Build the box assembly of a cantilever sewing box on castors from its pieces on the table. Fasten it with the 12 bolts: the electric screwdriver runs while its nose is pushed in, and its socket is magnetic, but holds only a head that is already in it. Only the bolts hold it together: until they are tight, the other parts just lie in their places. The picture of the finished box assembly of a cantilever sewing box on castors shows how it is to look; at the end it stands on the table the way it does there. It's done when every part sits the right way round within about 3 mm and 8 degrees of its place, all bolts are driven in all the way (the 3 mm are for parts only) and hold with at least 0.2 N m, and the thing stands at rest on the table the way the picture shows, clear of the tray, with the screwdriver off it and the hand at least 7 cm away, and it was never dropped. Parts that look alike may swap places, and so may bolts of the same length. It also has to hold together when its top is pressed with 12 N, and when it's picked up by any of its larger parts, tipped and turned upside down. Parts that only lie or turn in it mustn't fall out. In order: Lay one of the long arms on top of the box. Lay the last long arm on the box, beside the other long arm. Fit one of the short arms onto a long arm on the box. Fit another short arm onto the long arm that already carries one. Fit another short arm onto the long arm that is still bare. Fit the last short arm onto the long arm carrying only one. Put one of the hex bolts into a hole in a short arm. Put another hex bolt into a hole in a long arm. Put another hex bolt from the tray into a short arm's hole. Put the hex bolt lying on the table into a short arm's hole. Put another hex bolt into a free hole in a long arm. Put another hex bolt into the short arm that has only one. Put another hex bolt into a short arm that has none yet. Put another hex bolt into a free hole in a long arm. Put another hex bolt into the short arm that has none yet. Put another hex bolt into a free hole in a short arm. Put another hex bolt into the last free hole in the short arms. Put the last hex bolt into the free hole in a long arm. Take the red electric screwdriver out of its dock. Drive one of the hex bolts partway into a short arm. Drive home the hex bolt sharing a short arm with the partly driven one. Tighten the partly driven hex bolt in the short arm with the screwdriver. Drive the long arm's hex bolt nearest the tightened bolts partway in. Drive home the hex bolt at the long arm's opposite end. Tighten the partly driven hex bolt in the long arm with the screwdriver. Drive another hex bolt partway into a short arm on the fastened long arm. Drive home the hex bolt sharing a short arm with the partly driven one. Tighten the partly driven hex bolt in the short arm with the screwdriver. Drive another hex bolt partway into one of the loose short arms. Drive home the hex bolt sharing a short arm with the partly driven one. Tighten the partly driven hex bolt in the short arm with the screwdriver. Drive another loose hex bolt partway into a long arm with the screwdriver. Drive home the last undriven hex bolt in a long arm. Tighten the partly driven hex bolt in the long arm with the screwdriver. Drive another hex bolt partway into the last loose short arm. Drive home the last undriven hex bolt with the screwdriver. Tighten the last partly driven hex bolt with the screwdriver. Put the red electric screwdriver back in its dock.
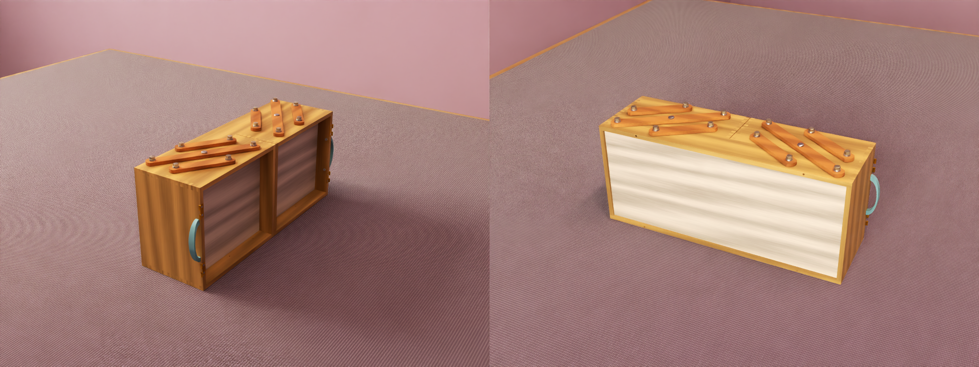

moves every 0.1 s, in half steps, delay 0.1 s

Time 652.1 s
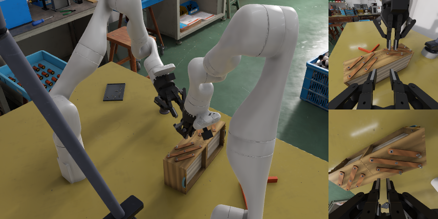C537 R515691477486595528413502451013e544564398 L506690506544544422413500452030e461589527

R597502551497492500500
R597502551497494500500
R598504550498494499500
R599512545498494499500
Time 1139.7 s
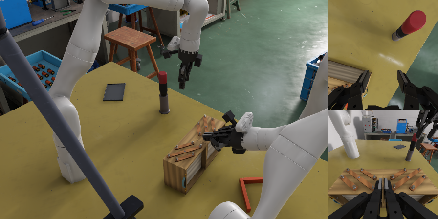C537 R528694474423537552556500583004e592590407 L510681544484599501527504596063e454575510

L457482566510494536500
L459486564512494534500
L461490564511494531500
L466502552508496526500
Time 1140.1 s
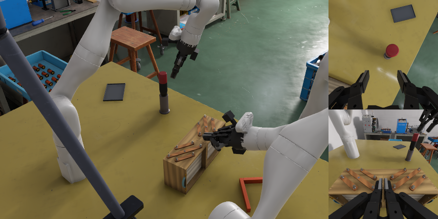C537 R528694474423537552556500583004e592590407 L501677558461592506522502598063e465584514

L472510537505498516500
L479516521503500510500
L484516511
hold
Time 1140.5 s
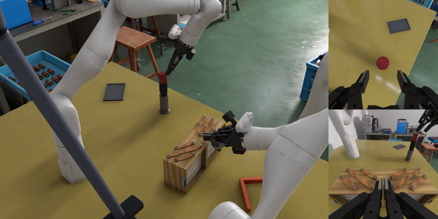C537 R529694474423537552556500583004e592590407 L496679565451587508520502598063e470589518

L499504502502500501500
hold
L500502500
hold
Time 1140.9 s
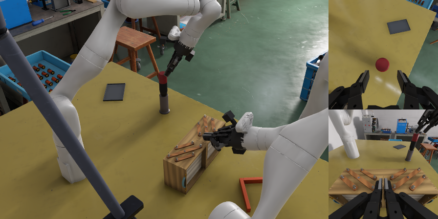C537 R529694475423537552556500583004e592590407 L495680565451587509520502598063e470590518

hold
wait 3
L497504500
L494512501
L486522502
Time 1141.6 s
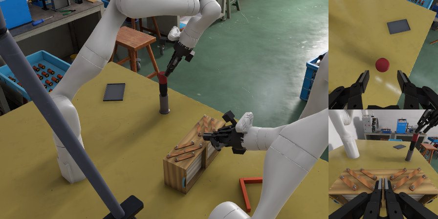C537 R529694474423537552556500583004e592590407 L495680565451587509520502598063e470589518

L482528501
L479530504
L480530503500500500486
L482528504
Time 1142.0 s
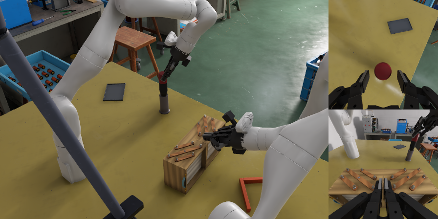C537 R529694474423537552556500583004e592590407 L491686565451587509520502598063e469589518

L489524502
L492516501
L494510501
hold
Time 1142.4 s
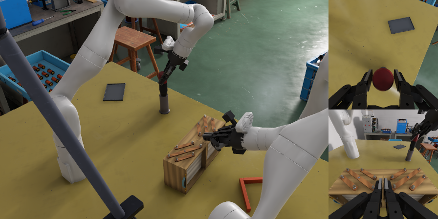C537 R529694474423537552556500583004e592590407 L489691566450586509520502598049e468589519

hold
L500500500
L500500500500500500492
hold
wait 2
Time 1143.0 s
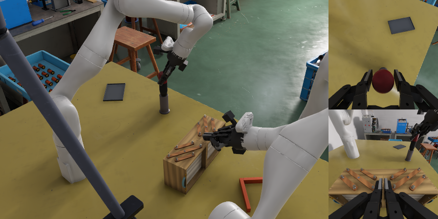C537 R529694474423537552556500583004e592590407 L488691566450586509520502598048e468589519

hold
hold
L500500500500500500480
hold
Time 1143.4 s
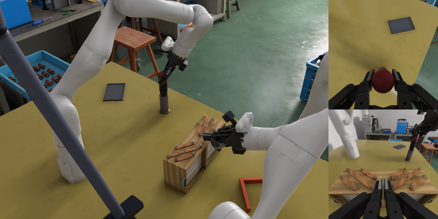C537 R529694474423537552556500583004e592590407 L488691566450586509520502598041e468589519

hold
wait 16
L500496500
L500492500
L500478500
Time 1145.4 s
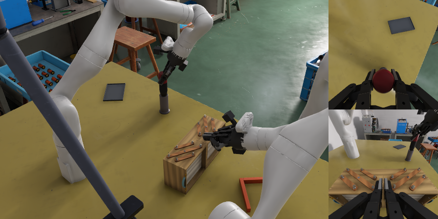C537 R529694474423537552556500583004e592590407 L488691566450586509520502598036e468589519

L499464502
L500444503
L499430502
L503416500501498498500
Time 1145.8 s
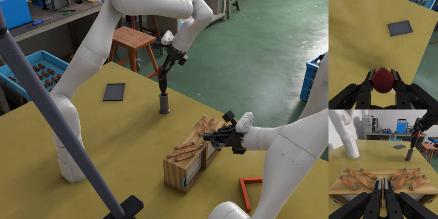C537 R529694474423537552556500583004e592590407 L488683566450586509520502598036e466587518

L505416496501496498500
L507428490501492498500
L511444486501486496500
L516464479503478492500
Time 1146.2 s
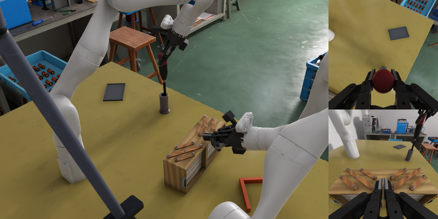C537 R529694475423537552556500583004e592590407 L489667565452587507516501599036e463583516

L522478471506470489500
L527486465506466489500
L531486463505466486500
L530486465505464486500
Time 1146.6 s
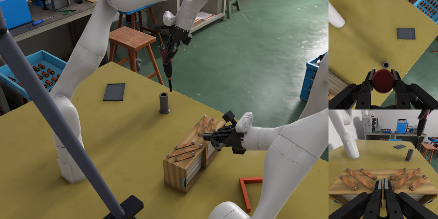C537 R529694474423537552556500583004e592590407 L494662559458591501494497600036e463582514

L528486463504464488500
L527488465503464490500
L525488467500466490500
L525488467500466490500
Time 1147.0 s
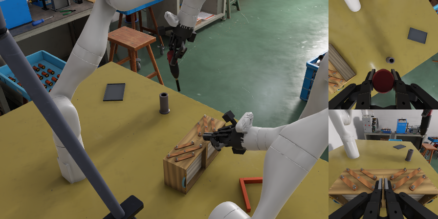C537 R529694474423537552556500583004e592590407 L500660551467594494468495595036e462581512

L528488466500464490500
L531488463502464491500
L530486465500464493500
L528486466498464493500
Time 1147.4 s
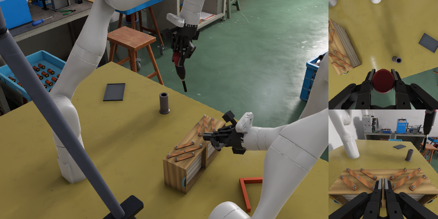C537 R529694474423537552556500583004e592590407 L506658544475596487445497583036e462580510

L524486468498464493500
L525490467498464493500
L528488466498464493500
L531488466496464495500
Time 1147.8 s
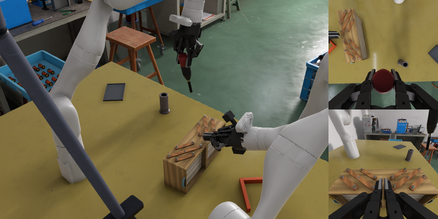C537 R529694474423537552556500583004e592590407 L512656537484597480425501566036e461578508

L530488465494462495500
L528488466494464495500
L526488469494466498500
L527486468494466498500
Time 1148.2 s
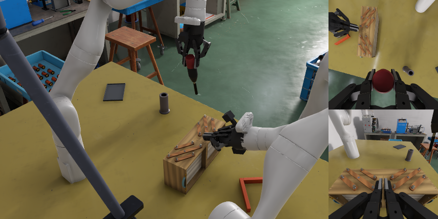C537 R529694474423537552556500583004e592590407 L518653530493596473410506544036e460577507

L528488466492464497500
L527488465491462498500
L527488465490462500500
L528486466490464500500
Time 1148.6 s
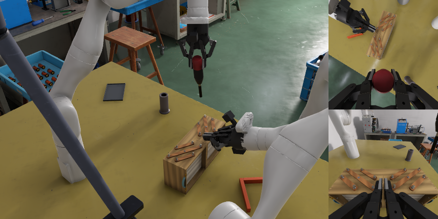C537 R529694474423537552556500583004e592590407 L524651523502594467402508518036e459576505

L530488465490464500500
L528488466490464500500
L527488468487466500500
L526486469487468500500
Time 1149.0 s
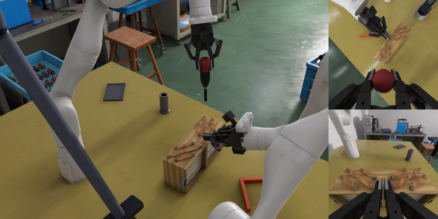C537 R529694474423537552556500583004e592590407 L530649516511592461401508491036e458575502

L527486468486466502500
L525488467488468503500
L523498473489470502500
L519506479492478501500
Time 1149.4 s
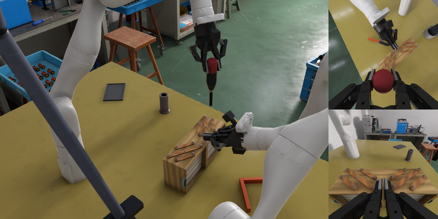C537 R529694474423537552556500583004e592590407 L536647509519588456406504467036e457573500

L511510486494486501500
L504512491497494500500
L500512497
hold
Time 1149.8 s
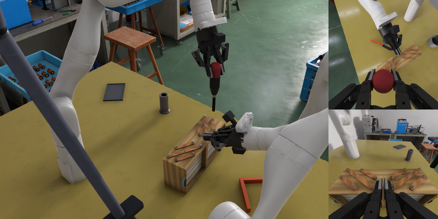C537 R529694474423537552556500583004e592590407 L538650507523586455409502459036e456573499

hold
hold
L500498500
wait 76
R500502500
R500506500
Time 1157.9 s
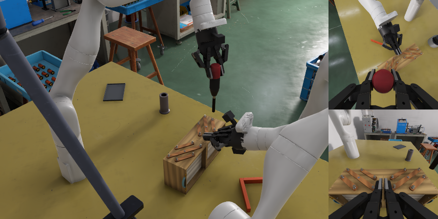C537 R529694474423537552556500583004e592590407 L538650507523586455409502459036e456572499

R498510499
R498512499
R498510499
R500508500
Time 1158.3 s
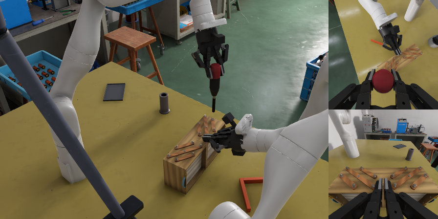C537 R528696474423537552556500583004e593592408 L538650507523586455409502459036e456572499

R500506500
R500506503
R499504502
R500504500
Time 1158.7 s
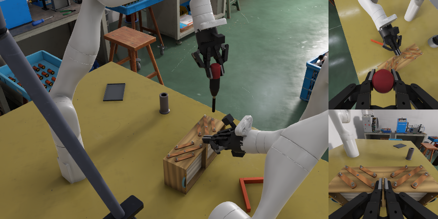C537 R528697475423537552556500583004e594593409 L538650507523586455409502459036e456572499

R500504500
R500506500
R500504500
R500504500
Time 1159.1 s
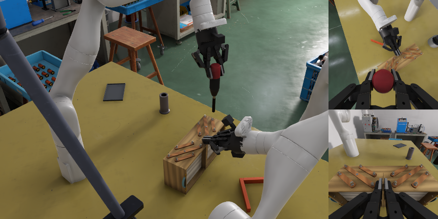C537 R528698475423537552556500583004e595594409 L538650507523586455409502459036e456572499

R500504500
R500506500
hold
R500504500
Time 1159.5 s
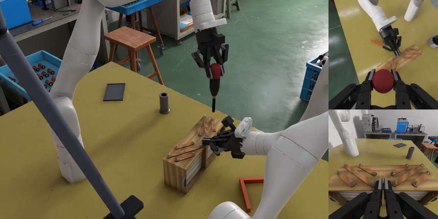C537 R528699474423537552556500583004e595595410 L538650507523586455409502459036e456572499

R500506500
R500508500
hold
hold
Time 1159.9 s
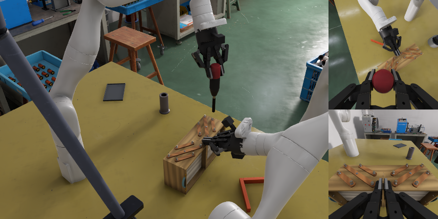C537 R528699474423536552556500583004e596595410 L538650507523586455409502459036e456572499

hold
hold
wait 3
Re489500514
hold
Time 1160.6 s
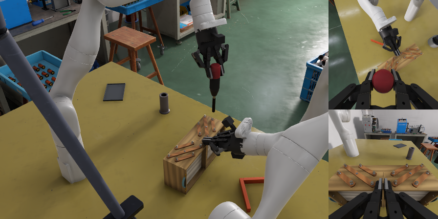C537 R528699475423536552556500583004e596595410 L538650507523586455409502459036e456572499

hold
hold
hold
hold
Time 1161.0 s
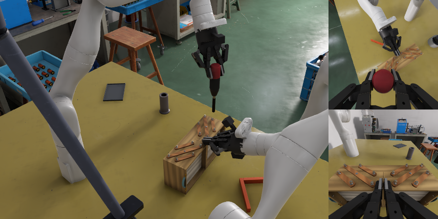C537 R528699475423536552556500583004e595595411 L538650507523586455409502459036e456573499

hold
hold
hold
hold
hold
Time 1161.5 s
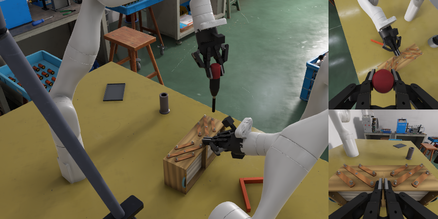C537 R528699475423536552556500583004e595595411 L538650507523586455409502459036e456573499

hold
hold
hold
hold
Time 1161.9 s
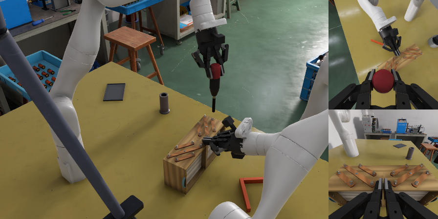C537 R528699475423536552556500583004e595595411 L538650507523586455409502459036e456572499

hold
hold
hold
hold
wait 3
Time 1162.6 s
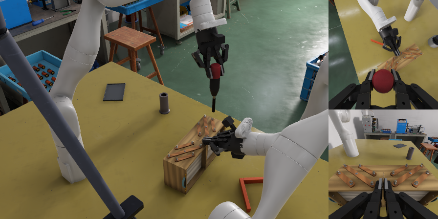C537 R528699475423536552556500583004e595595411 L538650507523586455409502459036e456572499

hold
hold
R498510499
R500508497
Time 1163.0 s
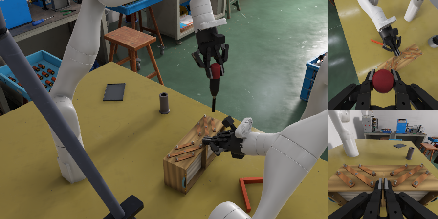C537 R528699475423536552556500583003e595595411 L538650507523586455409502459036e456572499

R498510499
hold
hold
hold
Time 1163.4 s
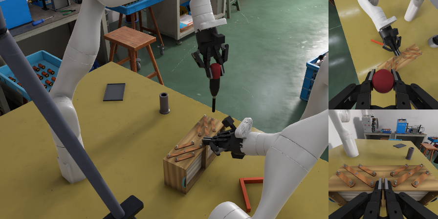C537 R528699475423536552556500583004e595595411 L538650507523586455409502459036e456572499

hold
R500506497
R498508499
R500508497
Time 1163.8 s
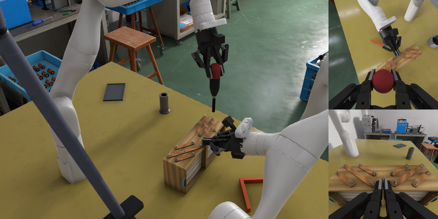C537 R528699475423536552556500583004e595595411 L538650507523586455409502459036e456572499

hold
R498508499
hold
hold
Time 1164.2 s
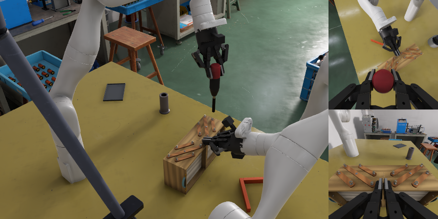C537 R528699475423536552556500583004e595595411 L538650507523586455409502459036e456572499

hold
hold
hold
hold
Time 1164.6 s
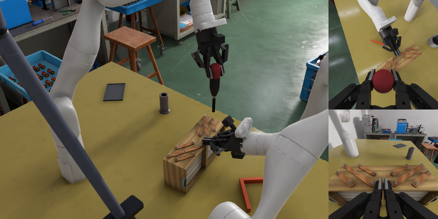C537 R528699475423536552556500583004e594595411 L538650507523586455409502459036e456572499

hold
hold
hold
hold
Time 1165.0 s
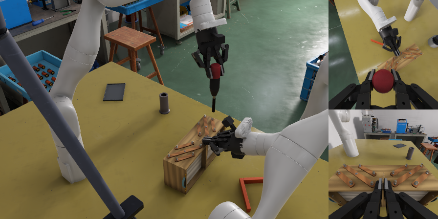C537 R528699475423536552556500583004e594595411 L538650507523586455409502459036e456572499

hold
hold
hold
hold
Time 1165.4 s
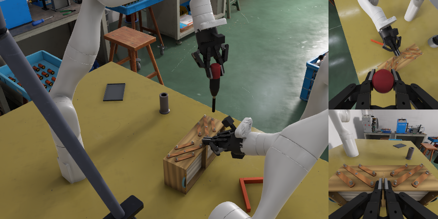C537 R528699475423536552556500583003e594595411 L538650507523586455409502459036e456572499

hold
hold
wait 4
L499498502
R500508497 L497498500
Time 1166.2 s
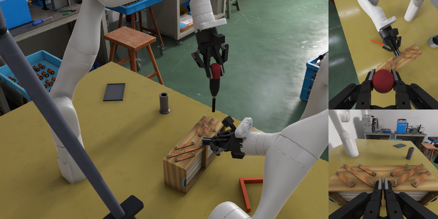C537 R528699475423536552556500583004e594595411 L538650507523586455409502459036e456572499

L496498502
L497498500
L497498500
R500510497
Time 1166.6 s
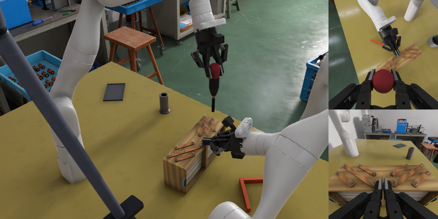C537 R528699475423536552556500583004e594595411 L537650507523586455409502459036e456572499

L497498500
hold
hold
L500498500
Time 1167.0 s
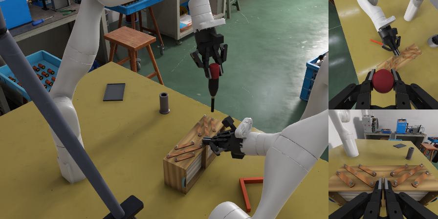C537 R528699475423536552556500583004e595595411 L537650507523586455409502459036e455572499

hold
hold
R500508497
R500506497
R500508497
